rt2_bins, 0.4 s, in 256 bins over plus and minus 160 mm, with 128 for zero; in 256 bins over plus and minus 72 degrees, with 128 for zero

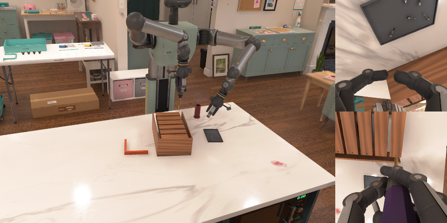R 413 -80 1043, 4 0 -100, -99 12 -4, 23, tips 0 -11 144, 23 -8 142, 0 30 147, -23 -8 142. L 482 89 862, -4 -47 -88, 76 -59 28, 8, tips 0 13 129, 23 -102 129, 0 -12 130, -23 -103 129. Base. Camera 1864 -816 1729, -81 36 -46, 38 92 5

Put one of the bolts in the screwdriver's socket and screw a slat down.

0 129 127 126 128 128 127 238 128 128 128 128 128 127 128 128 128 128 128 128 147 126 93 170 127 101 240 128 128 128 128 128 128 128 128 128 128 128 128 128 128 128
